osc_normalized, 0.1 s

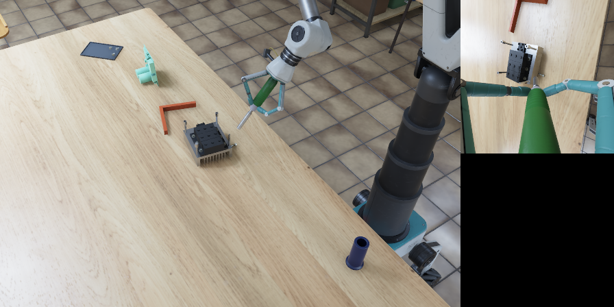R 407 -337 135, 51 -13 -85, -74 44 -51, 21, tips 0 -17 165, 14 9 165, -14 8 165. Base. Camera 1102 589 1141, -39 -58 -72, -84 54 1

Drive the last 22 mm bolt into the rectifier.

[-0.052, 0.010, -0.078, -0.075, -0.130, 0.048, 0.94, 0.000, 0.000, 0.000, 0.000, 0.000, 0.000, 0.000, 0.000, 0.000, 0.000, 0.000, 0.000]
